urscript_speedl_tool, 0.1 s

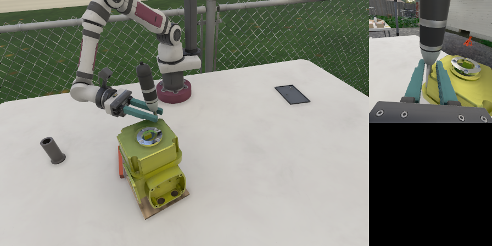R -92 354 449, 93 14 -35, -35 2 -94, 23. Camera 561, -2 65 76, 100 4 0

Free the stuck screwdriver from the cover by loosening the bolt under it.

speedl(in_tool([-0.001, 0.008, -0.002, -0.60, -0.02, 0.13]), a=5)
rq_move(183)
